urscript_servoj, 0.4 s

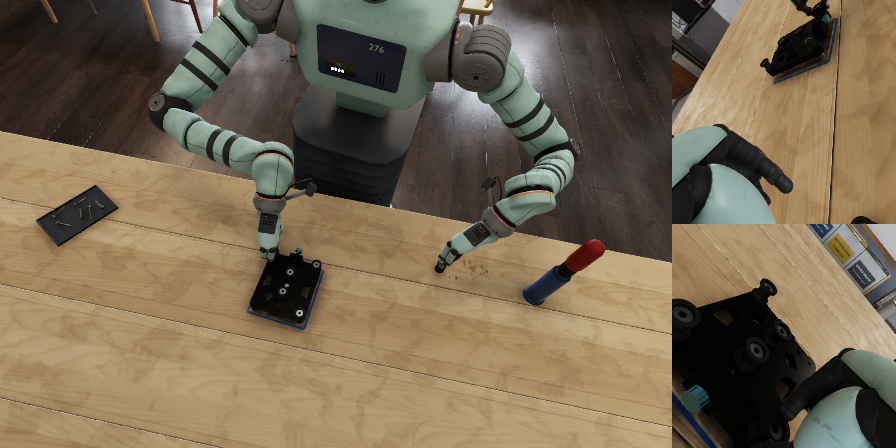R joints 60 38 -60 114 59 -102 101, 492 -50 805, 0 0 -100, 99 17 -1, 6, tips 13 25 104, 13 50 105, 5 38 52. L joints 2 53 14 130 98 -93 15, 388 315 851, -1 -1 -100, -76 65 0, 21, tips 13 -16 104, 13 -63 106, 5 -37 62. Torso joints 191. Base. Camera 846 158 1554, -53 -12 -84, -32 94 7
servoj([1.0493, 0.6585, -1.0417, 1.9840, 1.0216, -1.7827, 1.7618]) # right
rq_move(237) # right
set_thumb([0.013, 0.025, 0.104]) # right
set_index([0.013, 0.050, 0.105]) # right
set_middle([0.005, 0.038, 0.052]) # right
servoj([0.0382, 0.9311, 0.2383, 2.2641, 1.7053, -1.6215, 0.2679]) # left
rq_move(187) # left
set_thumb([0.013, -0.016, 0.104]) # left
set_index([0.013, -0.063, 0.106]) # left
set_middle([0.005, -0.037, 0.062]) # left
set_torso([0.191])
set_base([0.000, 0.000, 0.0000])

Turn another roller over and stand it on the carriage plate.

servoj([1.0480, 0.6589, -1.0424, 1.9841, 1.0194, -1.7811, 1.7614]) # right
rq_move(220) # right
set_thumb([0.013, 0.021, 0.104]) # right
set_index([0.012, 0.053, 0.105]) # right
set_index([0.013, -0.063, 0.105]) # left
set_base([0.000, 0.000, -0.0001])
